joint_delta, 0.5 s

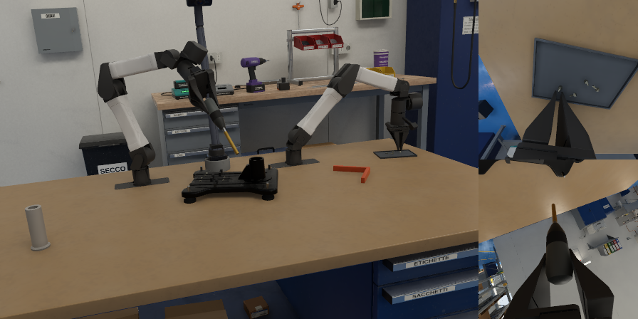R joints 61 -20 102 45 126 38, 286 -54 1045, 83 29 -48, -20 95 23, 37. L joints -88 44 66 69 95 78, 105 748 782, -8 2 -100, -25 -97 0, 8. Camera 1686 -300 1251, -94 22 -26, 24 97 -6

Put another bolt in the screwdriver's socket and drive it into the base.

R500500500500500500490 L499499515484500500500
